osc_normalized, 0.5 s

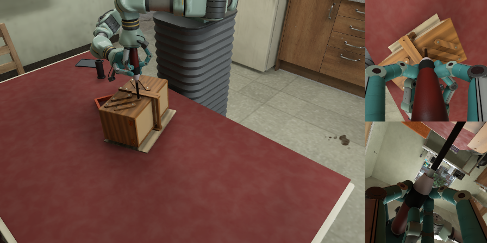R 563 184 297, 2 99 -10, -100 2 0, 21, tips 0 -33 147, 9 8 141, -6 9 140. L 574 185 315, 3 2 -100, 94 33 4, 26, tips 0 22 131, 18 -11 131, -18 -9 131. Base. Camera 1199 1000 835, -58 -54 -61, -67 74 -1

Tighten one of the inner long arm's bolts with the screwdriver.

[0.002, 0.002, -0.003, 0.000, 0.000, 0.000, 0.91, 0.000, 0.000, 0.000, 0.006, -0.014, -0.003, -0.010, -0.012, 0.003, 0.001, 0.000, -0.002, 0.000, 0.000, 0.000, 0.84, 0.000, 0.000, 0.000, 0.003, -0.001, -0.001, 0.000, 0.000, 0.000, 0.000, 0.000, 0.000]
